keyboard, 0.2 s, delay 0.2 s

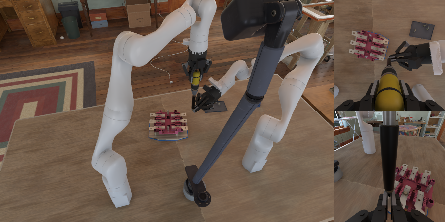R 146 814 824, -77 47 -44, -49 0 87, 5. L 124 602 814, 1 100 0, 97 -1 25, 35. Camera 989, -1 71 70, 100 1 0

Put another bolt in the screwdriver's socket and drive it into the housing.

R> r3 x5 L> x35
